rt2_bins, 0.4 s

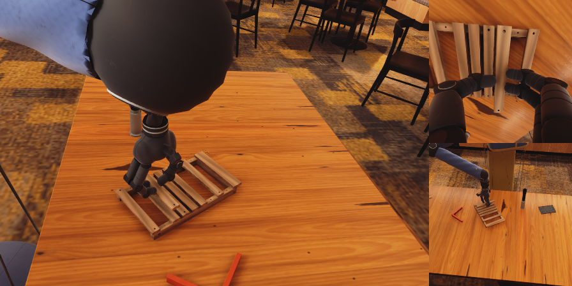R 529 -340 71, 0 0 -100, -98 -21 0, 15, tips 0 -19 158, 15 19 160, -15 19 160. Base. Camera 274 -962 708, 46 67 -58, 86 -50 10

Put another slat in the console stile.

0 121 122 124 128 128 128 253 128 128 128 128 128 128 128 128 128 128 128 128
